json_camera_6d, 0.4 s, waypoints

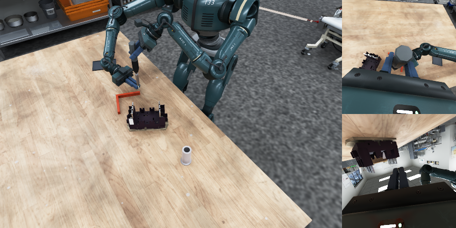R -172 -142 1170, 78 57 -24, 60 -60 53, 5. L -170 -263 1021, -71 57 41, -22 -73 65, 29. Base. Camera 1654, 0 -67 -75
{"right": {"position": [-0.172, -0.142, 1.170], "rotation": [-0.158, 0.561, 0.813, 0.602, -0.598, 0.530], "gripper": 0.005}, "left": {"position": [-0.170, -0.263, 1.021], "rotation": [-0.673, -0.370, -0.641, -0.216, -0.730, 0.648], "gripper": 0.029}, "base": [0.000, 0.000, 0.000]}

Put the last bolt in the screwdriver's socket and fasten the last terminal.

{"right": {"position": [-0.172, -0.142, 1.170], "rotation": [-0.158, 0.561, 0.812, 0.601, -0.598, 0.530], "gripper": 0.000}, "left": {"position": [-0.170, -0.256, 1.029], "rotation": [-0.671, -0.373, -0.641, -0.213, -0.731, 0.649], "gripper": 0.000}, "base": [0.000, 0.000, 0.000]}
